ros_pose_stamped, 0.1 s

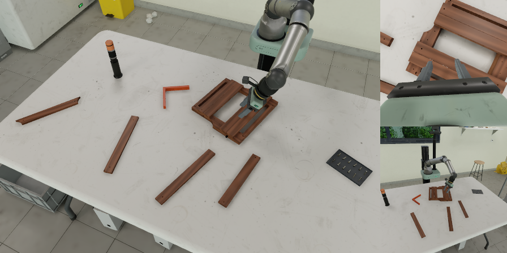R 719 51 839, 11 -48 -87, -97 -23 0, 56. Base. Camera 1636 258 1849, -57 -29 -77, -42 91 -3
pose: {position: {x: 0.7190, y: 0.0514, z: 0.8389}, orientation: {x: 0.759, y: -0.601, z: 0.198, w: 0.158}}
gripper: {position: 0.0561}
base: {forward: 0.0000, left: 0.0000, turn_left: 0.000}

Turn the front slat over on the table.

pose: {position: {x: 0.7424, y: 0.0571, z: 0.8380}, orientation: {x: 0.801, y: -0.535, z: 0.225, w: 0.148}}
base: {forward: 0.0000, left: 0.0002, turn_left: 0.000}
